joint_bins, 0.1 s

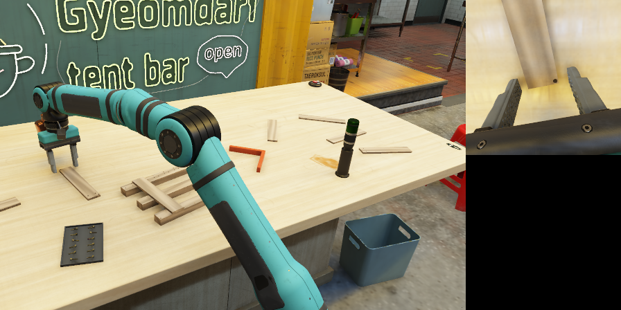R joints -16 40 61 1 86 11, 963 259 19, -13 -1 -99, -8 100 0, 58. Base. Camera -274 584 725, 68 -56 -47, -60 -80 7

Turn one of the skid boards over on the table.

128 128 128 128 128 128 127 128 128 128
